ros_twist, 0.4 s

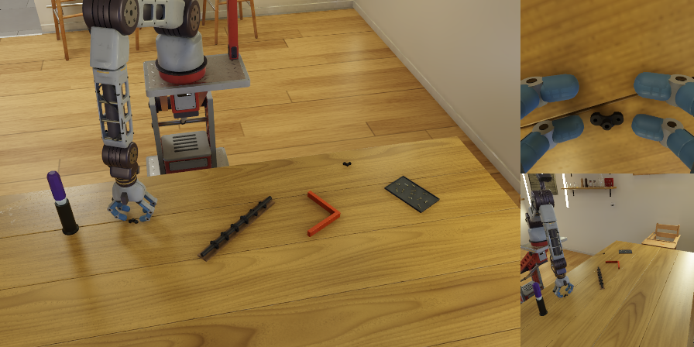R 630 -208 6, -4 2 -100, 30 96 0, 39, tips 18 -28 131, 18 27 131, -18 27 130, -18 -27 131. Base. Camera 1806 -79 1125, -75 17 -64, 21 98 1

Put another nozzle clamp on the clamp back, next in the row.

twist: {linear: {x: 0.006, y: -0.004, z: -0.012}, angular: {x: 0.00, y: 0.00, z: 0.00}}
gripper: {position: 0.038}
thumb: {thumb_x: 0.000, thumb_y: 0.000, thumb_z: 0.000}
index: {index_x: 0.000, index_y: 0.000, index_z: 0.000}
middle: {middle_x: 0.000, middle_y: 0.000, middle_z: 0.000}
ring: {ring_x: 0.000, ring_y: 0.000, ring_z: 0.000}
cmd_vel: {linear: {x: 0.000, y: 0.000}, angular: {z: 0.000}}
